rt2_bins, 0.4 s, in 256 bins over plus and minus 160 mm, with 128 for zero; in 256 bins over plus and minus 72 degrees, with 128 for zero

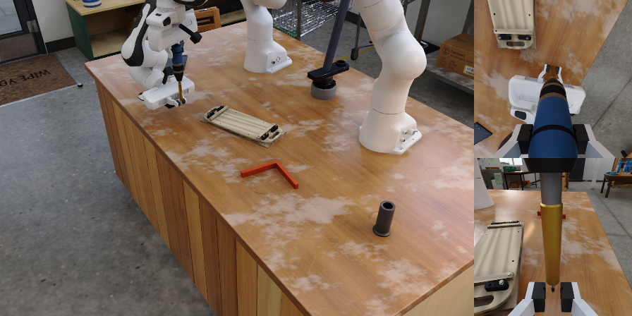R 576 -130 95, -17 98 -13, 99 17 0, 14. L 573 -122 290, 0 2 -100, 93 37 1, 36. Camera 1173 1180 917, -43 -67 -60, -84 55 -2

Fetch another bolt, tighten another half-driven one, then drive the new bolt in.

0 129 123 129 128 128 128 211 128 128 130 128 128 128 255
